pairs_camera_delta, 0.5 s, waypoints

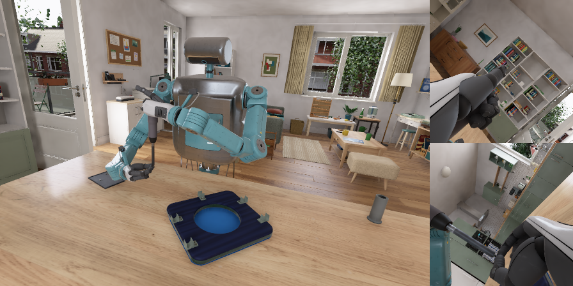R -220 92 771, 98 -19 -3, 3 30 -95, 0, tips 18 39 106, 19 52 108, 7 44 67. L -232 -149 757, -42 -37 83, 90 -2 45, 0, tips 64 -95 80, 22 -33 64, 5 -30 62. Base. Camera 497, 7 -95 -30

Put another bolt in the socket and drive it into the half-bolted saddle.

R: position x=+0 y=+1 z=+1 rotation rx=+0.0 ry=+0.0 rz=+0.0 grip=+1 thumb thumb_x=-1 thumb_y=+1 thumb_z=-1 index index_x=+0 index_y=-1 index_z=+0 middle middle_x=+0 middle_y=+0 middle_z=-1 | L: position x=+1 y=-1 z=+0 rotation rx=-0.3 ry=+0.0 rz=-0.1 thumb thumb_x=-1 thumb_y=+0 thumb_z=+0 index index_x=+0 index_y=-2 index_z=-2 middle middle_x=+1 middle_y=-4 middle_z=-4 | base forward=+0 left=-1 turn_left=+0.0
